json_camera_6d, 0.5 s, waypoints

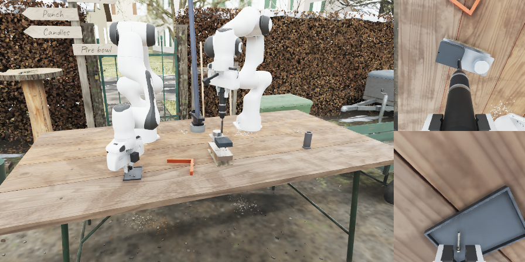R -303 166 1110, 0 94 34, 43 -31 85, 12. L 121 -174 1172, 0 94 34, -52 -29 81, 33. Camera 575, 0 -94 -34
{"right": {"position": [-0.303, 0.166, 1.110], "rotation": [-0.904, -0.143, 0.403, 0.428, -0.314, 0.848], "gripper": 0.012}, "left": {"position": [0.121, -0.174, 1.172], "rotation": [-0.857, 0.175, -0.485, -0.516, -0.287, 0.807], "gripper": 0.033}}

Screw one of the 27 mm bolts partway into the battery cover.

{"right": {"position": [-0.303, 0.166, 1.110], "rotation": [-0.904, -0.143, 0.403, 0.428, -0.314, 0.848], "gripper": 0.012}, "left": {"position": [0.122, -0.175, 1.171], "rotation": [-0.857, 0.176, -0.485, -0.515, -0.287, 0.808], "gripper": 0.000}}
